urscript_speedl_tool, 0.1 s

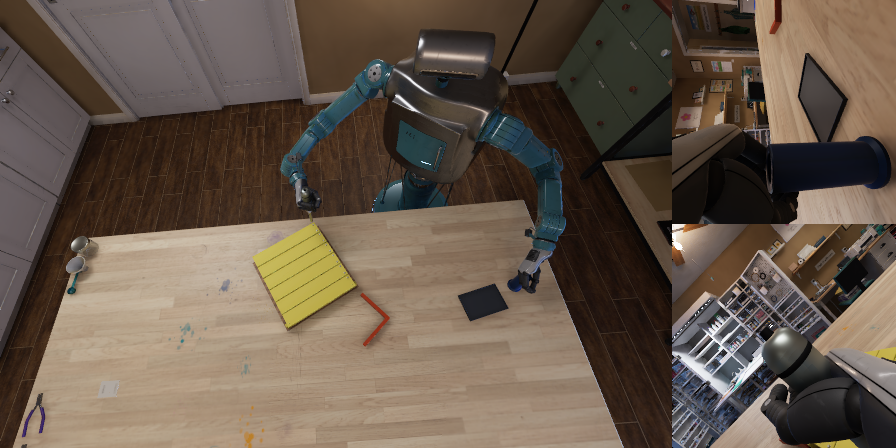R -96 919 537, 90 5 -44, -44 6 -89, 0, tips 35 64 103, 20 38 68, 6 37 67. L 611 1077 286, 30 68 -67, 86 12 50, 0, tips 16 -47 118, 21 -56 121, 5 -60 122. Base. Camera 1157, -5 89 45, 100 6 0

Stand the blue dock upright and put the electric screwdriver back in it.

speedl(in_tool([0.000, 0.000, 0.000, 0.00, 0.00, 0.00]), a=5) # right
rq_move(255) # right
set_thumb([0.000, 0.000, 0.000]) # right
set_index([0.000, 0.000, 0.000]) # right
set_middle([0.000, 0.000, 0.000]) # right
speedl(in_tool([0.007, -0.001, -0.007, 0.05, -0.05, 0.01]), a=5) # left
rq_move(255) # left
set_thumb([0.002, -0.011, -0.009]) # left
set_index([0.000, 0.000, 0.000]) # left
set_middle([0.000, 0.000, 0.000]) # left
set_base([0.000, 0.000, 0.00])
